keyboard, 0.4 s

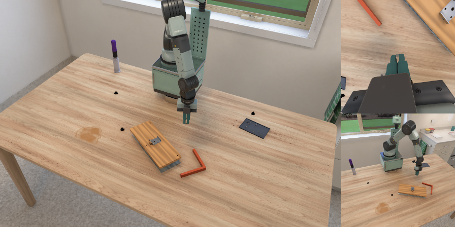R 91 1017 1104, 0 100 -7, -100 0 9, 6. Camera 1160, 1 66 75, 100 -1 0

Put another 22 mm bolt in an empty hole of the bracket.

> a87 f12 s16 k14 q21 l2 x3
